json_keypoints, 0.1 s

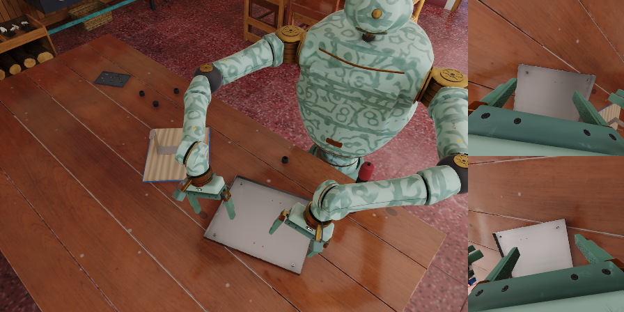R 647 -194 117, 8 34 -94, 13 -94 -32, 110. L 618 41 118, 18 -30 -94, 10 -94 32, 110. Base. Camera 1088 150 972, -57 -35 -74, -52 85 -1
{"right": {"points": [637.0, -234.0, 229.8, 638.7, -132.9, 138.2, 655.6, -254.7, 96.2]}, "left": {"points": [595.5, 77.2, 230.6, 623.9, -20.1, 139.2, 611.1, 102.3, 97.4]}, "base": [0.0, 0.0, 0.000]}

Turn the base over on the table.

{"right": {"points": [655.2, -224.6, 203.2, 658.1, -121.3, 114.1, 678.4, -241.8, 69.8]}, "left": {"points": [607.0, 93.3, 207.0, 637.8, -5.3, 117.8, 623.6, 116.1, 73.5]}}
